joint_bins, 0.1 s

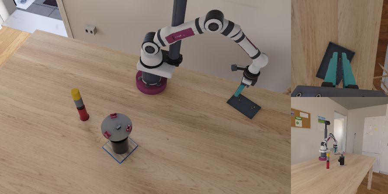R joints -96 50 81 -20 66 -5, -42 448 59, 4 -12 -99, -99 10 -5, 10. Camera 844 283 1118, -54 -20 -82, -34 94 -1

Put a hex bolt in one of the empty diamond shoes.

127 132 126 132 123 130 32
